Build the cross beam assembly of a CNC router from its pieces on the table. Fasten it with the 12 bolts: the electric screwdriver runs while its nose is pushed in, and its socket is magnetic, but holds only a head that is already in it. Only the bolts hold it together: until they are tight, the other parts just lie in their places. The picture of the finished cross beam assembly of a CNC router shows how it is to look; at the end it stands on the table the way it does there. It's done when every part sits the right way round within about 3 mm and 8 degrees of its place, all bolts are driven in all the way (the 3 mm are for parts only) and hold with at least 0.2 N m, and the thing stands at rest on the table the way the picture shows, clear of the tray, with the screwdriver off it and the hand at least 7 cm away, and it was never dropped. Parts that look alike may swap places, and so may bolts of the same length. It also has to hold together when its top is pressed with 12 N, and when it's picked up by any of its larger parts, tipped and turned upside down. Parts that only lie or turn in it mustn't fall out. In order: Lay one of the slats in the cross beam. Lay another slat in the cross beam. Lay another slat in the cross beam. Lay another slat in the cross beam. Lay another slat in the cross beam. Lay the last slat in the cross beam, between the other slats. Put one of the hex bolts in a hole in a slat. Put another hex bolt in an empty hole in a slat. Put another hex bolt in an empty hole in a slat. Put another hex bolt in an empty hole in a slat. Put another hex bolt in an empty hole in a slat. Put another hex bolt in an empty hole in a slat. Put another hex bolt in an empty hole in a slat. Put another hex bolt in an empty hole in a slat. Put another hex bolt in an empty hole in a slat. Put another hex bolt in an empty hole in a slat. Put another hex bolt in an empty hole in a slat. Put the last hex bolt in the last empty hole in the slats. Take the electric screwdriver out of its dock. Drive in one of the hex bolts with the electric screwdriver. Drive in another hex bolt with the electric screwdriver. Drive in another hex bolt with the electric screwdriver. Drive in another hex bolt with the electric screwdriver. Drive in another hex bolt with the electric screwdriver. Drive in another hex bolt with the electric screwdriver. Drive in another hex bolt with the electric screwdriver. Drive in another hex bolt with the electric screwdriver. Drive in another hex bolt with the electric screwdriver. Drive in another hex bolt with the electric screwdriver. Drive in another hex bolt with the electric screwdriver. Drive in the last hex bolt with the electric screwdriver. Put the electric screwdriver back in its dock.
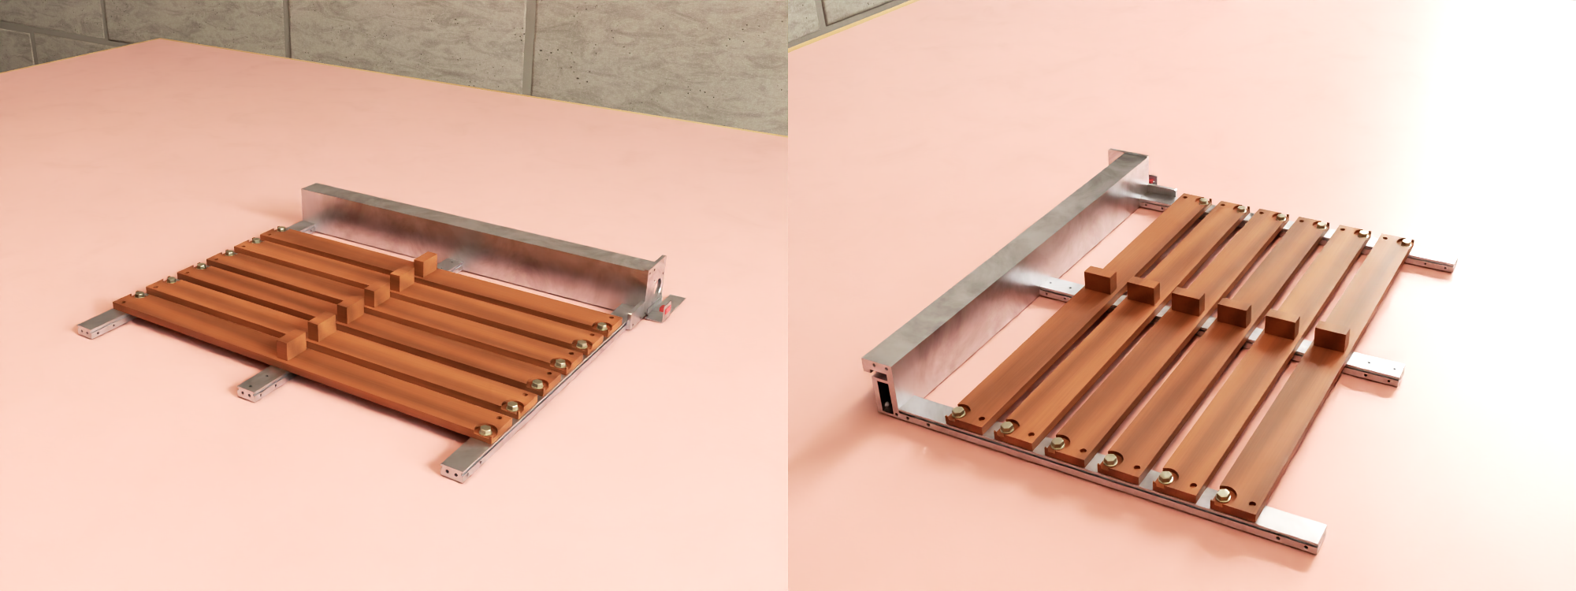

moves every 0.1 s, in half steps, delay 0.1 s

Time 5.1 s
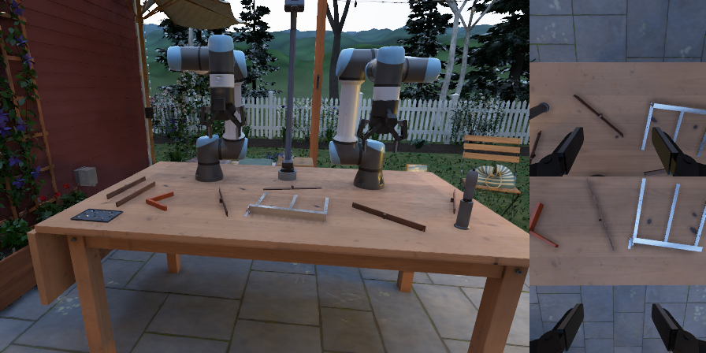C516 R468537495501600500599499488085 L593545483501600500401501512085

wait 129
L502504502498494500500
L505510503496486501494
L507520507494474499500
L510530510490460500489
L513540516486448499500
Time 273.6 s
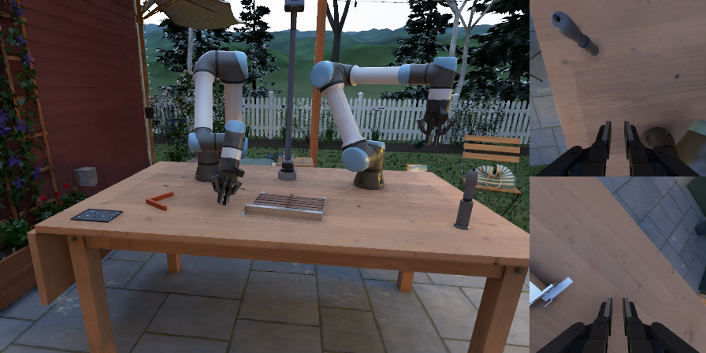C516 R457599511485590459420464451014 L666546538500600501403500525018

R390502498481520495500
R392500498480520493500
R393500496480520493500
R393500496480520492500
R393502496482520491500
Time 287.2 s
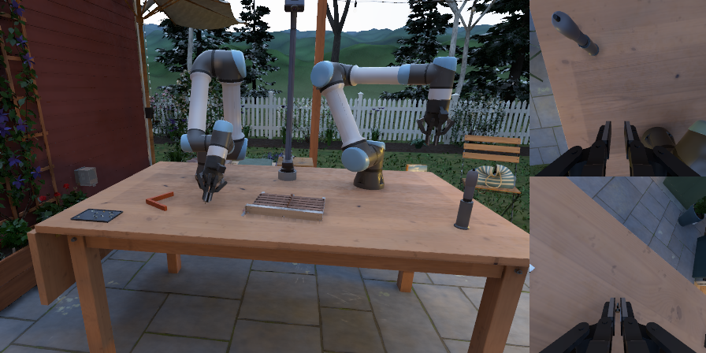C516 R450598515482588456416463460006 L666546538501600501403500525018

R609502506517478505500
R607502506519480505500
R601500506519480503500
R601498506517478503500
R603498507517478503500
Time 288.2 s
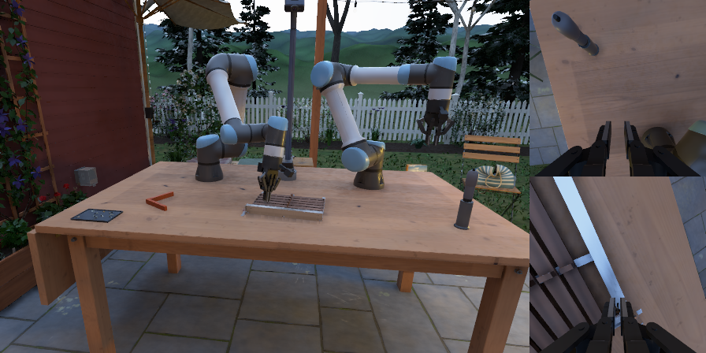C516 R510598519486597481445477420006 L666546538501600501403501525018

R609500504516478499500
R606500502518478499500
R608500502518478497500
R606500501516478497500
R604504503516478497500
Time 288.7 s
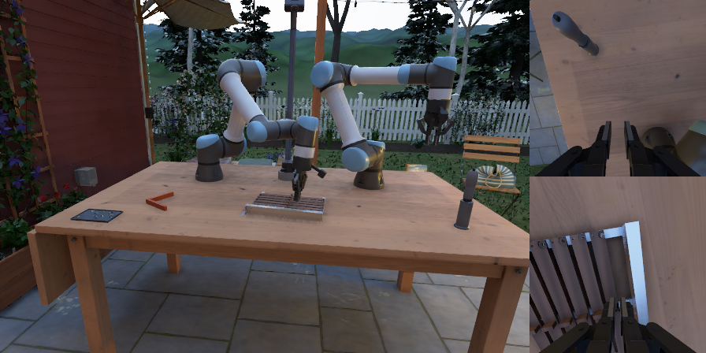C516 R537598519489599493461489408006 L666546538501600501403501525018

R593514505513482495500
R580524505509486496500
R562530505507490497500
R541530502506494497500
R520526500502496498500
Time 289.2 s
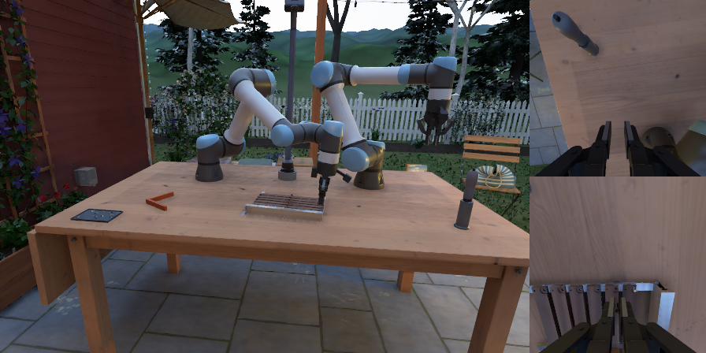C516 R559604521491600502475500403006 L666546538501600501403500525018

R506518501
R500508500
R500502498
hold
hold
hold
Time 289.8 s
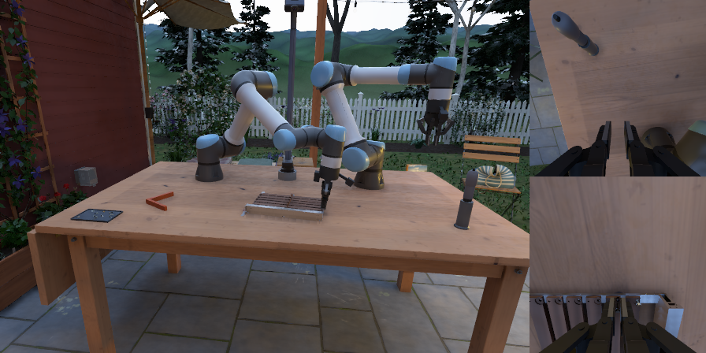C516 R560606521492600502476500403006 L666546538501600501403500525018

R500500500
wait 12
R500502500
R500504500502500500500
R500504500
R500504500502500500500
hold
R500504500
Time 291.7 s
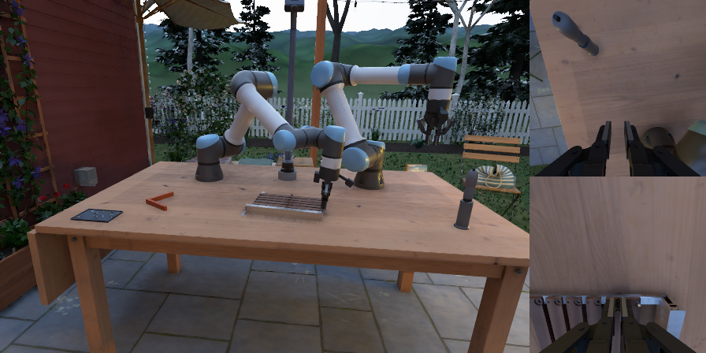C516 R560607521492600503476501403006 L666546538501600501403500525018

hold
R500504500
R502504500
R502506500
hold
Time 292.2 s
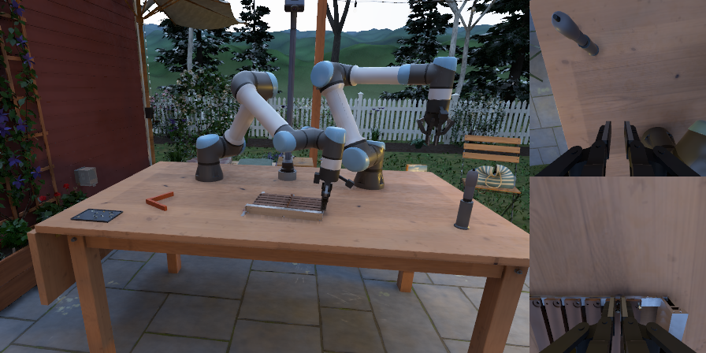C516 R560608521492600503476501403006 L666546538501600501403500525018

R500502500
hold
hold
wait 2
R500500500500500500505
hold
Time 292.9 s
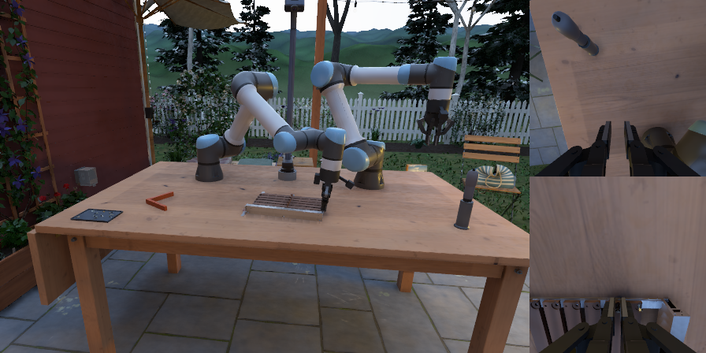C516 R560609521492600503476501403013 L666546538501600501403500525018

hold
hold
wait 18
R500498500
R498492498
R491484498500502500500
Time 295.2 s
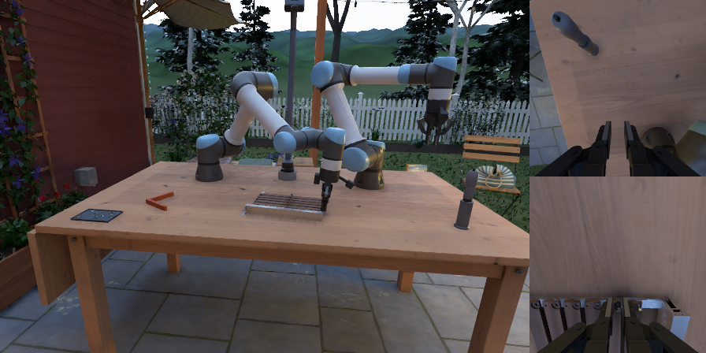C516 R560608521492600503476501403011 L666546538501600501403500525018

R475476497498504500500
R458470496496506501500
R438466493493512503500
R420472495491518506504
R407482493489522504500
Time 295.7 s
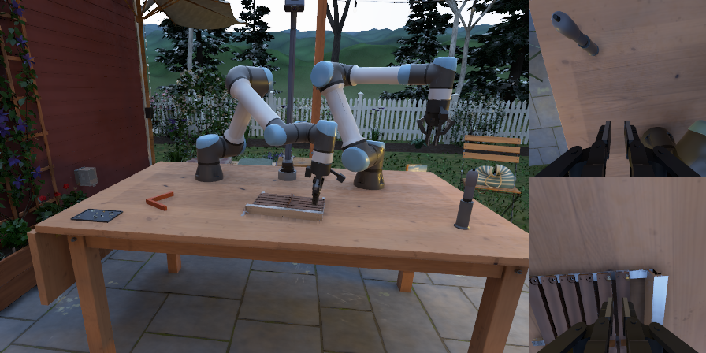C516 R547600520490599499467496406016 L666546538500600501403500525018

R399492491487526505497
R397496493485528505500
R395498493485528505500
R395500491485526505500
R394502489485526505500
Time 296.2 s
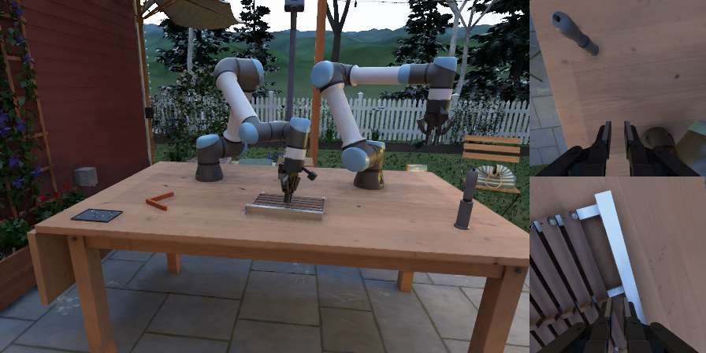C516 R519599517486598489445482418012 L666546538500600501403500525018

R395502491483528505500
R397500493482526503500
R395500495482526503505
R391500496482526503500
R393500496482526501500
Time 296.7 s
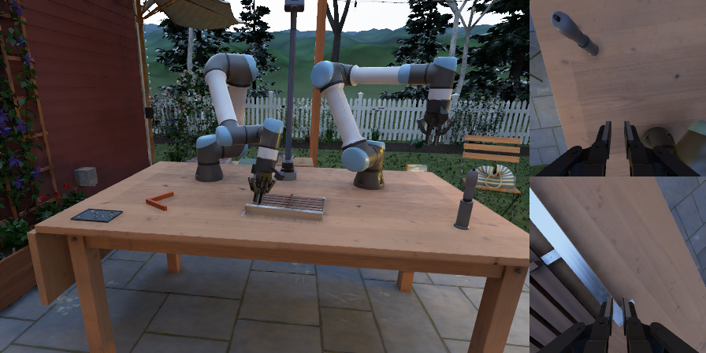C516 R490600516479595477428470438017 L666546538500600501403500525018

R395498491482526501500
R397500491482526499500
R397502493482526499500
R395502493480526500500
R393504494480526500503
